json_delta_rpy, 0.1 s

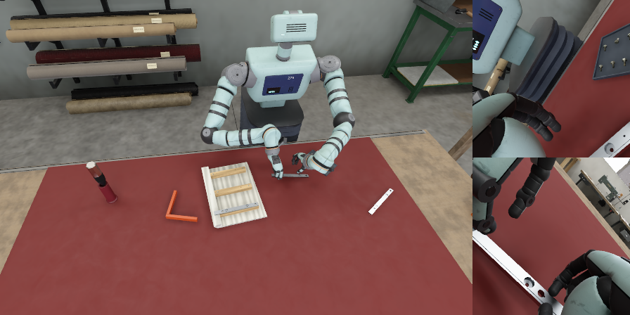R 497 -92 34, 3 0 -100, 99 11 3, 5, tips 15 27 90, 15 52 92, 5 38 53. L 489 2 73, -10 -21 -97, 99 6 -11, 33, tips 13 -16 105, 20 -62 105, 5 -62 105. Base. Camera 1189 -391 981, -66 10 -75, 14 99 1

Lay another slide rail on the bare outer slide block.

{"right": {"grip": 0.00}, "left": {"position": {"x": 1.0, "y": -3.5, "z": -6.5}, "rotation": {"roll": -0.2, "pitch": -0.2, "yaw": -0.4}, "grip": 0.41}}
